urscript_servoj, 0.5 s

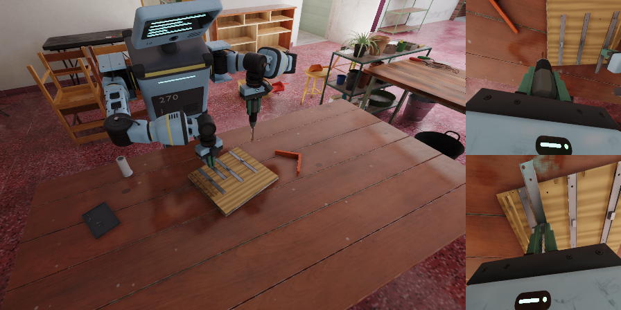R joints 107 8 -91 88 -100 87 -117, 474 28 83, 0 1 -100, -29 96 1, 7. L joints 118 57 -72 121 100 -106 66, 418 263 265, 1 0 -100, 1 -100 0, 34. Torso joints 400. Base. Camera 1179 -157 766, -70 29 -66, 40 91 -3
servoj([1.8621, 0.1450, -1.5814, 1.5414, -1.7501, 1.5259, -2.0350]) # right
rq_move(239) # right
servoj([2.0618, 1.0025, -1.2533, 2.1179, 1.7471, -1.8499, 1.1493]) # left
rq_move(177) # left
set_torso([0.400])
set_base([0.000, 0.000, 0.0000])

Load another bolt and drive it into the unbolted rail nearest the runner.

servoj([1.8349, 0.0699, -1.5988, 1.4105, -1.7698, 1.4945, -2.0766]) # right
rq_move(255) # right
servoj([2.0638, 1.0020, -1.2519, 2.1174, 1.7496, -1.8520, 1.1500]) # left
rq_move(255) # left
